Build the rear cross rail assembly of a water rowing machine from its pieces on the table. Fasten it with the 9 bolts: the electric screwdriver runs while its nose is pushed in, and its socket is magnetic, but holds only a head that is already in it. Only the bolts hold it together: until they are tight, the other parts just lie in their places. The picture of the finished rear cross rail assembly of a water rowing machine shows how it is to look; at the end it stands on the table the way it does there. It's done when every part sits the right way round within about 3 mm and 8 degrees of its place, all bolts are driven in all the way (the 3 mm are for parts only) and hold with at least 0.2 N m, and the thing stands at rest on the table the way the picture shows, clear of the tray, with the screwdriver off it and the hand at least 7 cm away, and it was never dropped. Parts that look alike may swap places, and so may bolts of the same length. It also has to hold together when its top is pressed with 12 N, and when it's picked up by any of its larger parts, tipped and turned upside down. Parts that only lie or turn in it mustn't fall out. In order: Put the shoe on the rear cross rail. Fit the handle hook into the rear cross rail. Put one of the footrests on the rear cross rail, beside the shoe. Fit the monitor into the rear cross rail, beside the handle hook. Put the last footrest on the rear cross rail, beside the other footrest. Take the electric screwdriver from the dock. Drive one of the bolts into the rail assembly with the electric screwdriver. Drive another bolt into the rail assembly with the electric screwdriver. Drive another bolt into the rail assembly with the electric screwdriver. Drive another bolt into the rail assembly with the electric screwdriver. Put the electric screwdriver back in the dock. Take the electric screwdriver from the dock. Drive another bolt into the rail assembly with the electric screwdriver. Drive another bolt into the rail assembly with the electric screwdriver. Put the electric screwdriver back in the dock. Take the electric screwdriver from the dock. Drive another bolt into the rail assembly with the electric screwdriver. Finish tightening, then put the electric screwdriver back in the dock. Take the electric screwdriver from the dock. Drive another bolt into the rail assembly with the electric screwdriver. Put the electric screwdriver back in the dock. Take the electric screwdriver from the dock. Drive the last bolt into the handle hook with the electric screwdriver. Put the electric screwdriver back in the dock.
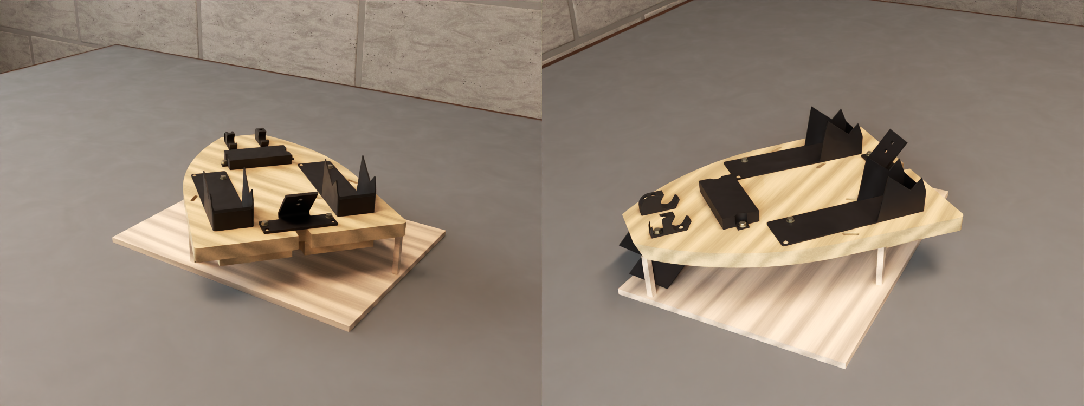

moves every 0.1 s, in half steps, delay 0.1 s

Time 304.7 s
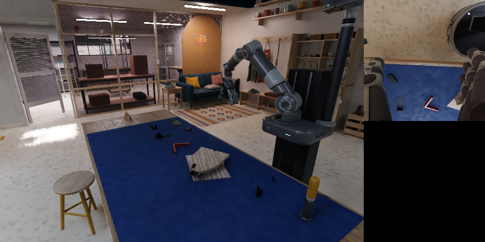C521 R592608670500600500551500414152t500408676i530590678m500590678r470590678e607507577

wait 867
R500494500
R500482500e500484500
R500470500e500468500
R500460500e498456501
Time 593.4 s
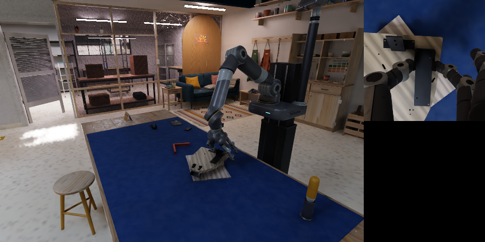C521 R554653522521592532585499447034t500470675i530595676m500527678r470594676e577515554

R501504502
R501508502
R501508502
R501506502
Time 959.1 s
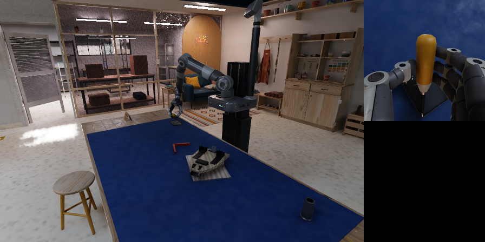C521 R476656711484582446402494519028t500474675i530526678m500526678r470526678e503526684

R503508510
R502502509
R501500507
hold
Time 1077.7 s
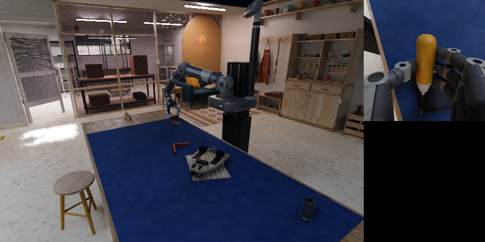C521 R475657714529576442405532495028t500474675i530526678m500526678r470526678e501542692

R496494495
R498492491
R497490487e494488484
R497486484
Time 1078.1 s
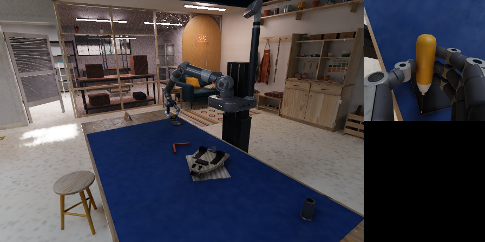C521 R473656713526576441405531499028t500474675i530526678m500526678r470526678e501541691

R499486486
hold
R502498499
hold
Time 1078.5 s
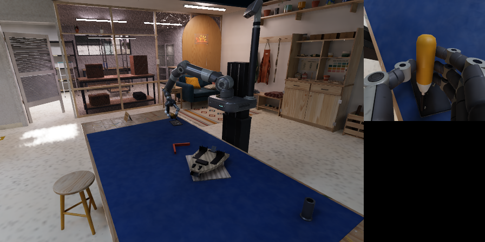C521 R473654711526576441405531499028t500474675i530526678m500526678r470526678e501539690

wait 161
Ri500486495
hold
Rr500486495
Ri500487496
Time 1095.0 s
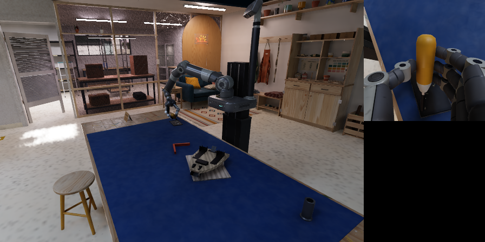C521 R473655711526576441405531499028t500474675i530525677m500526677r470526678e501539690

hold
hold
hold
hold
hold
hold
hold
hold
Rm500489497
hold
hold
hold
hold
hold
hold
hold
hold
hold
hold
hold
hold
hold
hold
hold
hold
hold
hold
hold
hold
hold
hold
hold
hold
hold
hold
hold
hold
hold
hold
hold
hold
hold
hold
hold
hold
hold
hold
hold
hold
hold
hold
hold
hold
hold
hold
hold
hold
hold
Rt500522491
hold
hold
hold
hold
hold
hold
hold
Ri500488496
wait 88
Ri500488497
hold
hold
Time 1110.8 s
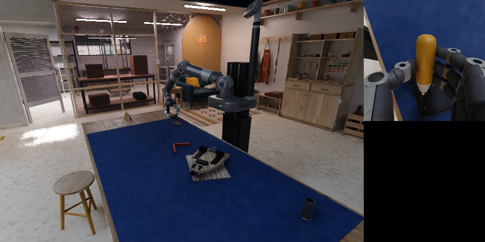C521 R473655711526576441405531499028t500474675i530526678m500526678r470525677e501539690

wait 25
Ri500487496
hold
hold
hold
hold
hold
hold
hold
hold
hold
hold
hold
hold
hold
hold
hold
hold
hold
hold
hold
hold
hold
Rr500487496
hold
hold
hold
hold
hold
hold
hold
hold
hold
hold
hold
hold
hold
hold
hold
hold
hold
hold
hold
hold
hold
hold
hold
R501496507
R503496513
hold
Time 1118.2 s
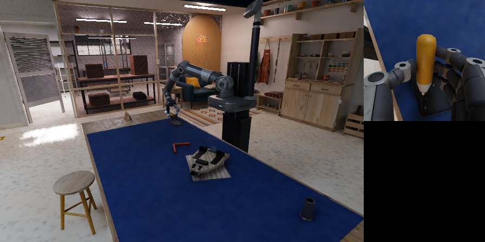C521 R473654711526576441405531499028t500474675i530526678m500526678r470526678e501540690

R500498500
R497496490
R496498483
R496500483
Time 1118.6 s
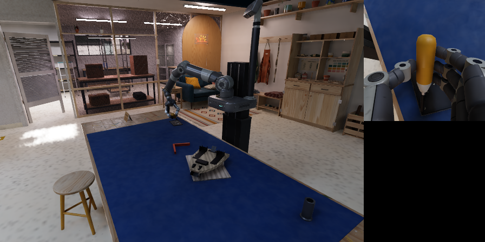C521 R473654711526576441405531499028t500474675i530526678m500526678r470526678e501539689

R496500485
hold
hold
hold
